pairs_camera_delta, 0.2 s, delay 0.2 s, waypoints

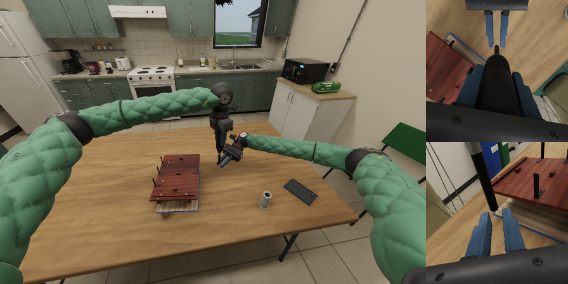R 39 115 777, -69 61 -39, -70 -43 57, 16. L 33 -8 676, 0 80 60, 52 51 -68, 36. Base. Camera 1483, 0 -80 -60

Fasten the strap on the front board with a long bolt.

R: position x=+31 y=-12 z=+21 rotation rx=-4.2 ry=+7.6 rz=-5.5 grip=+4 | L: position x=-3 y=-15 z=-12 rotation rx=+0.3 ry=-4.7 rz=-3.4 grip=-10 | base forward=+0 left=+0 turn_left=+0.0
